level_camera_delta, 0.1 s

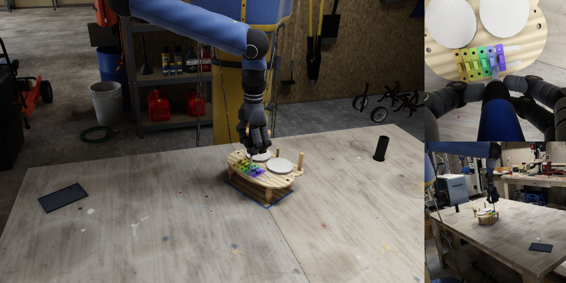R 130 606 998, 1 100 -5, 44 -5 -90, 18, tips 0 -23 158, 15 19 160, -15 16 160. Base. Camera 793, 0 50 87, 100 0 0

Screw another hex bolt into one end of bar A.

R500501500500500500512t500497500i500505500m500510500 B500500500
